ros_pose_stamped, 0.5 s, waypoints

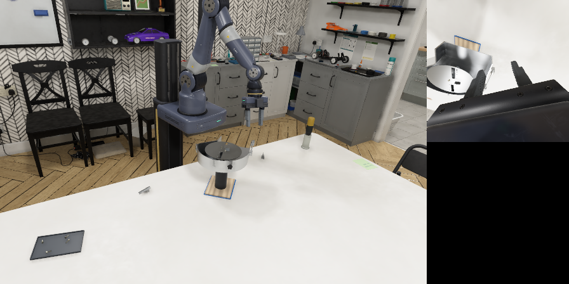R 444 53 261, 24 -12 -96, 30 95 -5, 55. Base. Camera 1184 -895 776, -64 61 -46, 67 74 5
pose: {position: {x: 0.4441, y: 0.0534, z: 0.2606}, orientation: {x: 0.147, y: 0.980, z: -0.045, w: 0.127}}
gripper: {position: 0.0555}
base: {forward: 0.0000, left: 0.0000, turn_left: 0.000}

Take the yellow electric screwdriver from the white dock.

pose: {position: {x: 0.4559, y: 0.2465, z: 0.2568}, orientation: {x: -0.116, y: 0.991, z: -0.025, w: 0.070}}
